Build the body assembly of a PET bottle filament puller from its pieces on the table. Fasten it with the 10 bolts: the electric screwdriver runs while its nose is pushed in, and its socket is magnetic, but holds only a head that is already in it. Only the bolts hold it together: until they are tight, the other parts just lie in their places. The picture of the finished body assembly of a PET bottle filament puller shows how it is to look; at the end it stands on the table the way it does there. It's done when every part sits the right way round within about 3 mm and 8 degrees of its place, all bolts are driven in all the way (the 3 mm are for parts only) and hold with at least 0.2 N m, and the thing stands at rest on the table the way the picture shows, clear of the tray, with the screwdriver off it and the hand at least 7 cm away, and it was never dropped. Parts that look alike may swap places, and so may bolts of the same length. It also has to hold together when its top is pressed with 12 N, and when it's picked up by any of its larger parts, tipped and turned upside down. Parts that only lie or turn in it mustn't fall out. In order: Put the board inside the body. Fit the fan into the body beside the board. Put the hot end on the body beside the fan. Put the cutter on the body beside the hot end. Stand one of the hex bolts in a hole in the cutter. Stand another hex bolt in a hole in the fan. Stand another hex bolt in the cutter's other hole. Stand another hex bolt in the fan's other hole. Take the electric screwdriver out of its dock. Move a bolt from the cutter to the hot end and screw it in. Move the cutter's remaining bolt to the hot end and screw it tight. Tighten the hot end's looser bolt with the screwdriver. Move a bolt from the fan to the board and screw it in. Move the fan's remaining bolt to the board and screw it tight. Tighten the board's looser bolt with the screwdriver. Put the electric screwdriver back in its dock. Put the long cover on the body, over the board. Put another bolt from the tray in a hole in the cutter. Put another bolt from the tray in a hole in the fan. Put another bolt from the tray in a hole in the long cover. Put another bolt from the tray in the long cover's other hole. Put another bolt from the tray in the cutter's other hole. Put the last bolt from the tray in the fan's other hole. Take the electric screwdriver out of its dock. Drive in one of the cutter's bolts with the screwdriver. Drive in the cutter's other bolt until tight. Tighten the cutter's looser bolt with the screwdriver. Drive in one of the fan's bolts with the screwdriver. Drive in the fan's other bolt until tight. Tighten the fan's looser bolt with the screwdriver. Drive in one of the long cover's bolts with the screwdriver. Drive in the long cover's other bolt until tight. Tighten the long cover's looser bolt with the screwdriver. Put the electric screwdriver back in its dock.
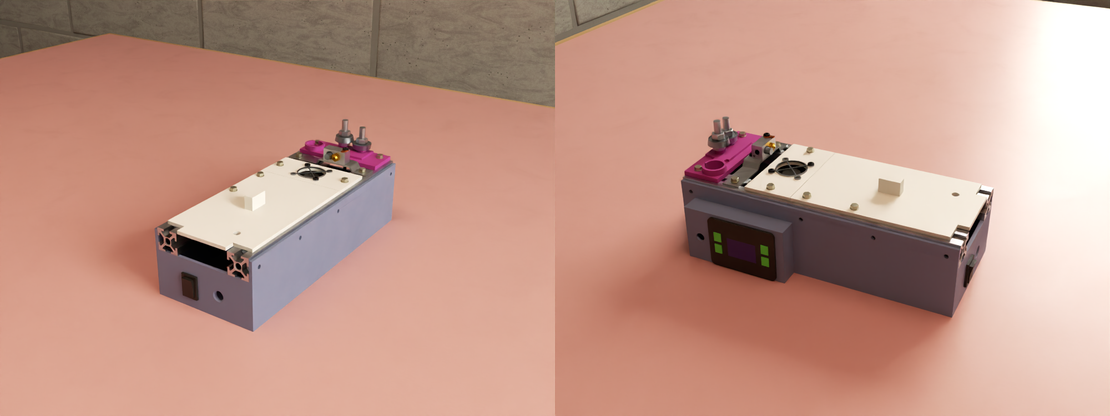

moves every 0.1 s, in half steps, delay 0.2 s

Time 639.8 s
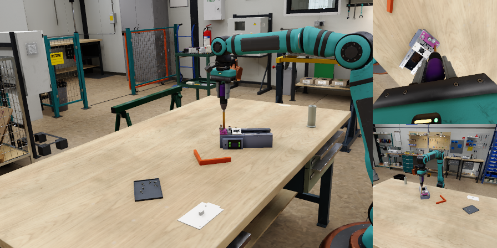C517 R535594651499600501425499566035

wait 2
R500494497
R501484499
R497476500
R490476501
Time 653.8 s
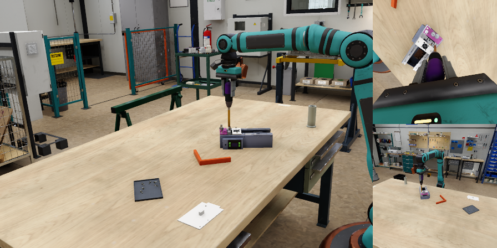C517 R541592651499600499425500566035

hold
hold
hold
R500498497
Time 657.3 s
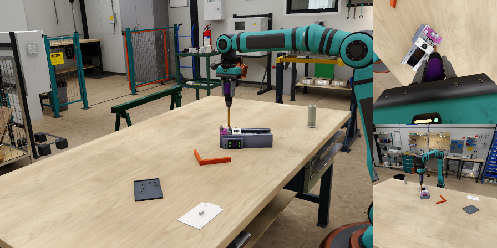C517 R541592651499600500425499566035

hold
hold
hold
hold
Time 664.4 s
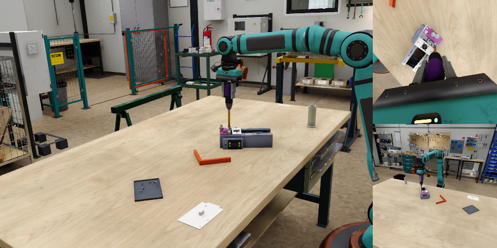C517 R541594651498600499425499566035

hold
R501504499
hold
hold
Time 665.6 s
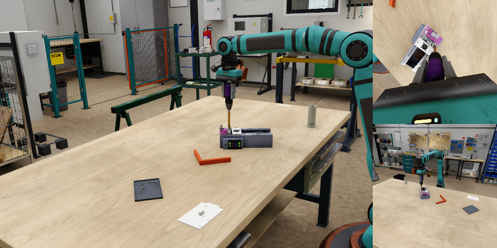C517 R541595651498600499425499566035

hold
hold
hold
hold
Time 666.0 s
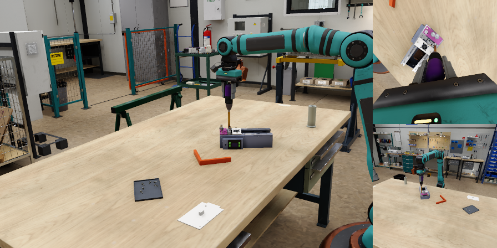C517 R541595651498600499425499566035

hold
hold
hold
hold
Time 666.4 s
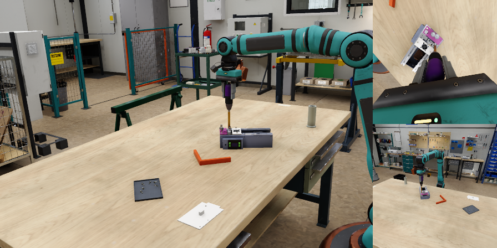C517 R541595651498600499425500566035

hold
hold
hold
hold
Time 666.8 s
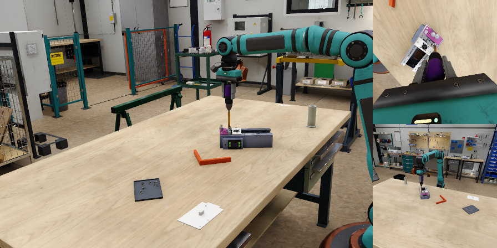C517 R541595651498600499425499566035

hold
hold
hold
hold
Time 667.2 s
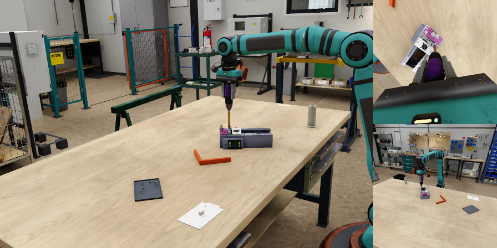C517 R541595651498600499425500566035

hold
hold
hold
hold
hold
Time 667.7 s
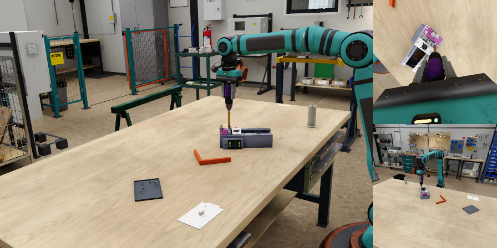C517 R541595651498600499425500566035

hold
hold
hold
hold
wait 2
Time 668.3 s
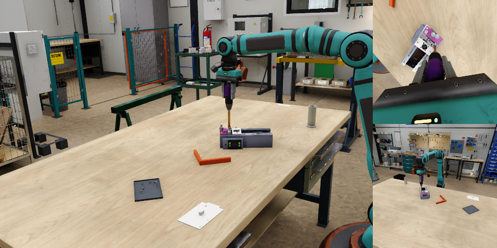C517 R541595651498600499425500566035

hold
hold
hold
hold
hold
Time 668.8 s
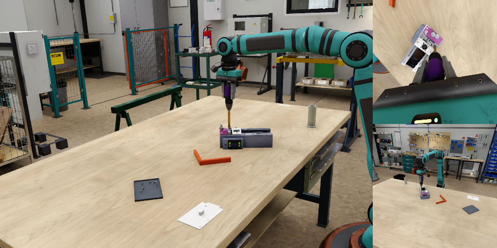C517 R541595651498600499425500566035

hold
hold
hold
hold
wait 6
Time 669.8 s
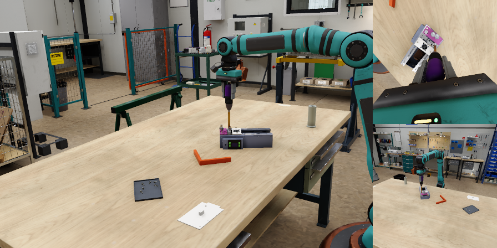C517 R541595651498600499425500566035

hold
hold
hold
hold
hold
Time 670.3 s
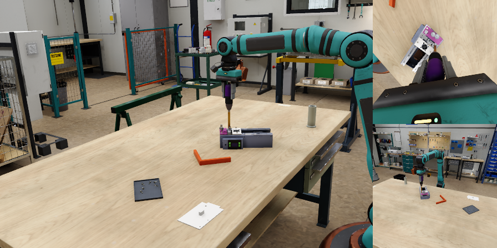C517 R541595651498600499425500566035

hold
hold
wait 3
R500498497
R500496497
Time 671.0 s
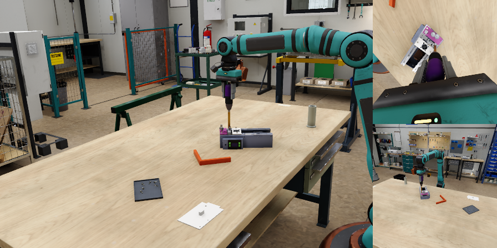C517 R541595651498600499425500566035

R500494497500498500500
R501490499500494500500
R501456499
R503414497500494500500
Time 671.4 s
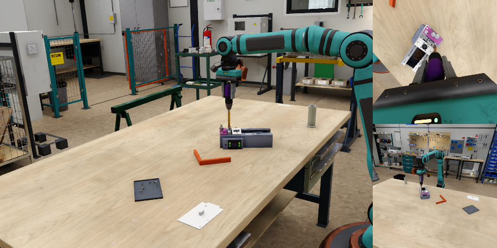C517 R541594651499600499425500566035

R501400492501496502500
R494422484500494500500
R479460463500486500500
R468486441500478500500
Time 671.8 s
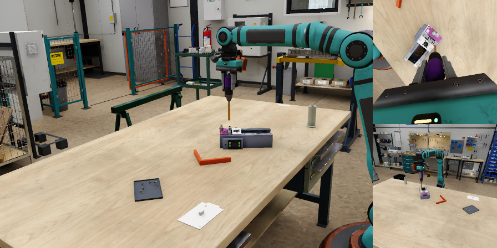C517 R541582651498600499423499563035

R458508424500472500500
R456524418500470500500
R464534438498476501500
R478538459498486501500
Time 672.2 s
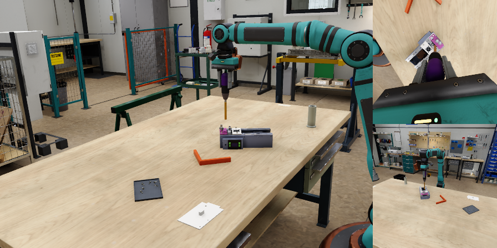C517 R535581641499600499415500553035

R492528481498494501500
hold
hold
hold
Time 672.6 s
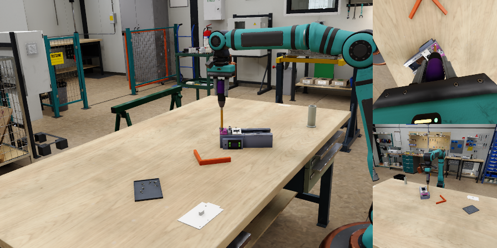C517 R531587635499600498411500545035

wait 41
R499500498
R499512498
R497522499
R500522500
R499514498
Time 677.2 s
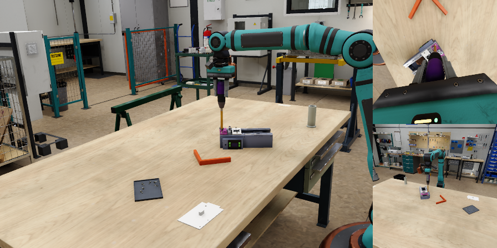C517 R531588635499600498411500545035

R502508499
hold
R502500499
hold
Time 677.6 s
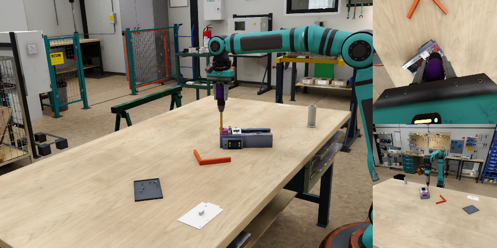C517 R531592635499600498411500545035

hold
hold
hold
hold
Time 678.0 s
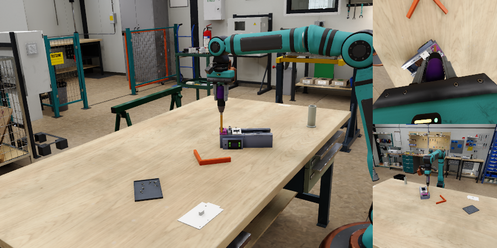C517 R531593635499600498411500545035

hold
hold
hold
hold
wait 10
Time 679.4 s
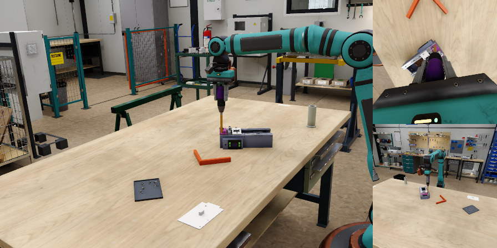C517 R531593635499600498411500545035

hold
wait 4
R501494497
R501490497
R501486497
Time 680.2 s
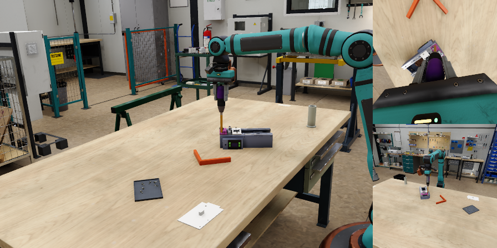C517 R531593635499600498411500545035

R501484497
R501484497
R504482498
R505474497
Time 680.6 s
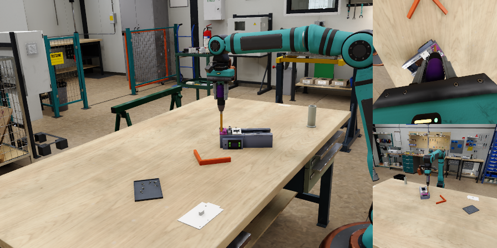C517 R531591635499600498411500545035

R512464496
R529468494
R546478494
R548498493
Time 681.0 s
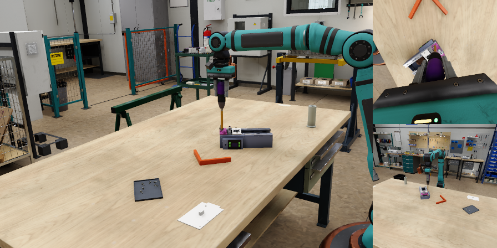C517 R532587634499600498411500545035

R539510493
R521514496
hold
hold
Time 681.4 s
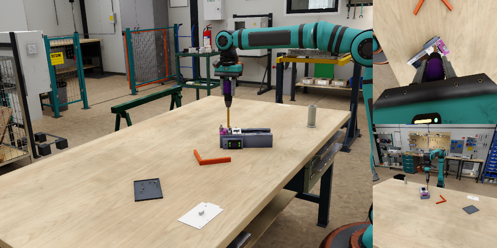C517 R539588634499600498411500545035

hold
hold
hold
hold
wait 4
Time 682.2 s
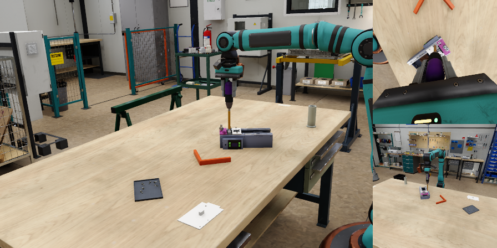C517 R539588634499600498411500545035

hold
hold
hold
hold
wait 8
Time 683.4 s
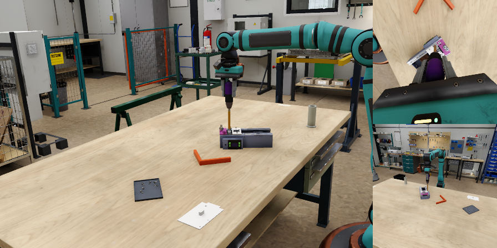C517 R539588634499600498411500545035

hold
hold
hold
hold
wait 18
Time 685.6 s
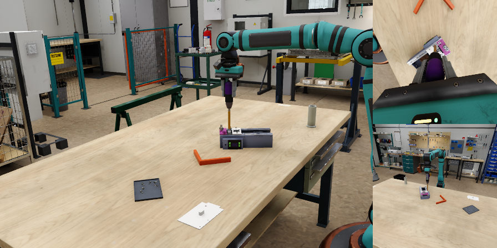C517 R539588634499600498411500545035

R502500499
R504506498
R504512500
R503512501
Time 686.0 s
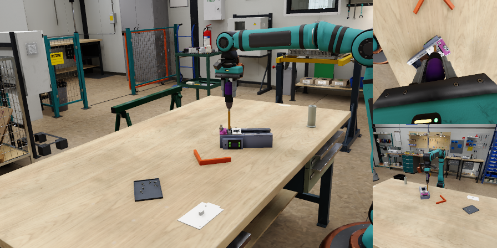C517 R539589634499600498411500545035

R503510501
R502506499
R502504499
hold
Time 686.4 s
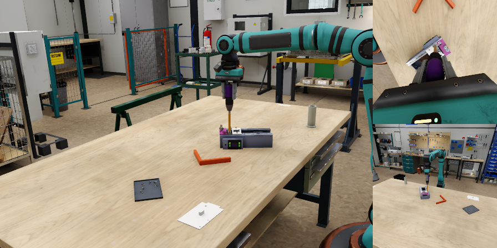C517 R540592634499600498411500545035

hold
hold
hold
hold
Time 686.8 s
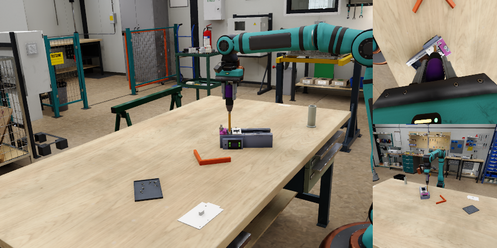C517 R540592634499600498411500545035

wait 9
R501498497
R501496497
hold
R499498498
hold
R500500500
R502500499
